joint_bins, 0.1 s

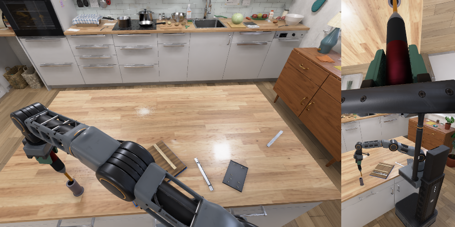R joints -58 59 37 8 74 147, 386 575 314, -1 23 -97, -100 0 1, 35. Torso joints 555. Base. Camera 23 162 829, 73 -5 -68, -7 -100 0

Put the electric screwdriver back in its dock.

128 131 126 128 127 128 0 128 128 128 128
